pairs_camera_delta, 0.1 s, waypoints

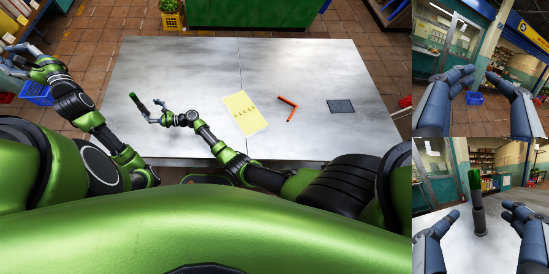R -294 -151 765, -84 -51 20, 55 -78 30, 75, tips 0 -47 146, 12 46 147, -12 46 147. L -586 -242 428, -93 -35 -10, 35 -94 7, 19, tips 0 19 145, 12 -18 146, -12 -17 146. Base. Camera 1539, 0 -36 -93

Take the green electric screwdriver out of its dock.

R: position x=-14 y=-12 z=+3 rotation rx=-0.3 ry=+0.5 rz=+0.6 grip=+1 thumb thumb_x=+0 thumb_y=+0 thumb_z=+0 index index_x=+0 index_y=+1 index_z=+0 middle middle_x=+0 middle_y=+0 middle_z=+0 | L: position x=+0 y=+0 z=+0 rotation rx=-0.6 ry=+0.4 rz=+0.0 grip=+1 thumb thumb_x=+0 thumb_y=+0 thumb_z=+0 index index_x=+0 index_y=-1 index_z=+0 middle middle_x=+0 middle_y=+0 middle_z=+0 | base forward=+0 left=+0 turn_left=+0.0
